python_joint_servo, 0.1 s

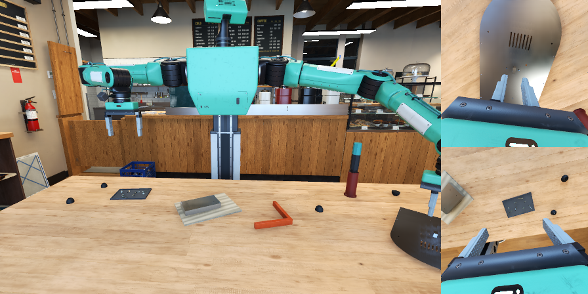R joints 74 88 -82 140 -96 85 -128, 349 -371 283, 0 0 -100, 0 -100 0, 110. L joints 62 70 -89 65 93 -63 -47, 534 674 82, 0 0 -100, -65 -76 0, 28. Torso joints 731. Base. Camera 1146 82 431, -97 -9 -24, -9 100 -1
right.servo_j([1.299, 1.537, -1.436, 2.437, -1.682, 1.490, -2.238])
right.gripper.move(0.110)
left.servo_j([1.082, 1.225, -1.555, 1.134, 1.615, -1.097, -0.818])
left.gripper.move(0.028)
torso.move(0.731)
base.move(0.000, 0.000, 0.000)

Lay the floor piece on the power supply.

right.servo_j([1.299, 1.538, -1.436, 2.436, -1.679, 1.487, -2.238])
left.servo_j([1.063, 1.210, -1.554, 1.111, 1.621, -1.079, -0.828])
